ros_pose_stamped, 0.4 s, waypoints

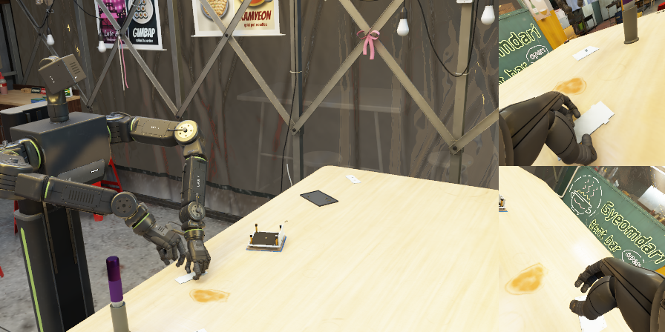R 661 -150 161, 5 7 -100, 93 36 7, 20, tips 12 23 104, 20 55 105, 5 55 105, -8 34 56, -18 33 50. L 562 22 -3, -13 -23 -97, -90 45 1, 18, tips 14 -18 90, 14 -61 91, 5 -37 58, -9 -35 52, -18 -34 47. Base. Camera 1573 -1066 837, -55 78 -31, 82 56 -5
right_pose: {position: {x: 0.6610, y: -0.1503, z: 0.1612}, orientation: {x: -0.566, y: -0.823, z: -0.044, w: 0.002}}
right_gripper: {position: 0.0196}
right_thumb: {thumb_x: 0.0122, thumb_y: 0.0231, thumb_z: 0.1043}
right_index: {index_x: 0.0204, index_y: 0.0553, index_z: 0.1049}
right_middle: {middle_x: 0.0048, middle_y: 0.0553, middle_z: 0.1051}
right_ring: {ring_x: -0.0080, ring_y: 0.0340, ring_z: 0.0559}
right_little: {little_x: -0.0182, little_y: 0.0329, little_z: 0.0496}
left_pose: {position: {x: 0.5621, y: 0.0222, z: -0.0026}, orientation: {x: 0.523, y: -0.842, z: 0.064, w: 0.114}}
left_gripper: {position: 0.0184}
left_thumb: {thumb_x: 0.0140, thumb_y: -0.0181, thumb_z: 0.0902}
left_index: {index_x: 0.0138, index_y: -0.0614, index_z: 0.0907}
left_middle: {middle_x: 0.0053, middle_y: -0.0369, middle_z: 0.0579}
left_ring: {ring_x: -0.0087, ring_y: -0.0348, ring_z: 0.0518}
left_little: {little_x: -0.0178, little_y: -0.0338, little_z: 0.0468}
base: {forward: 0.0000, left: 0.0000, turn_left: 0.000}

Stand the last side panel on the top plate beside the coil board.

right_pose: {position: {x: 0.6612, y: -0.1504, z: 0.1610}, orientation: {x: -0.566, y: -0.823, z: -0.043, w: 0.001}}
right_gripper: {position: 0.0193}
right_thumb: {thumb_x: 0.0122, thumb_y: 0.0228, thumb_z: 0.1042}
right_middle: {middle_x: 0.0047, middle_y: 0.0549, middle_z: 0.1051}
right_ring: {ring_x: -0.0080, ring_y: 0.0340, ring_z: 0.0560}
right_little: {little_x: -0.0181, little_y: 0.0329, little_z: 0.0497}
left_pose: {position: {x: 0.5610, y: 0.0615, z: -0.0020}, orientation: {x: 0.298, y: -0.946, z: 0.030, w: 0.126}}
left_gripper: {position: 0.0163}
left_thumb: {thumb_x: 0.0131, thumb_y: -0.0201, thumb_z: 0.0902}
left_index: {index_x: 0.0137, index_y: -0.0597, index_z: 0.0909}
left_middle: {middle_x: 0.0053, middle_y: -0.0369, middle_z: 0.0578}
left_ring: {ring_x: -0.0089, ring_y: -0.0350, ring_z: 0.0517}
left_little: {little_x: -0.0174, little_y: -0.0338, little_z: 0.0468}
base: {forward: 0.0000, left: -0.0001, turn_left: 0.000}
